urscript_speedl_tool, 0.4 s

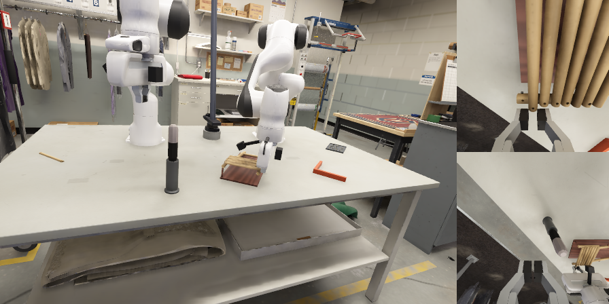R -218 106 661, 0 100 0, 29 -1 96, 3. L 162 335 812, 0 100 0, 28 0 96, 11. Camera 406, 3 33 94, 100 -10 0

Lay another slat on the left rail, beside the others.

speedl(in_tool([0.000, 0.000, 0.000, 0.00, 0.00, 0.00]), a=5) # right
rq_move(235) # right
speedl(in_tool([-0.003, 0.001, 0.003, 0.00, 0.00, 0.00]), a=5) # left
rq_move(231) # left
